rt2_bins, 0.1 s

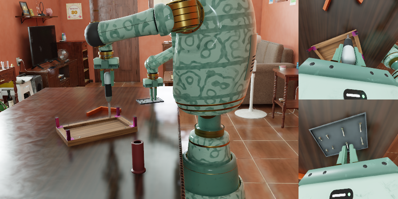R 406 -391 24, -1 1 -100, -79 -61 0, 10. L 481 8 193, 0 -1 -100, -95 -30 0, 32. Base. Camera -227 1250 483, 36 -90 -26, -93 -37 -3

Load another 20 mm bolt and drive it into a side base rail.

0 128 128 126 128 128 128 232 128 128 128 128 128 128 204 128 128 128
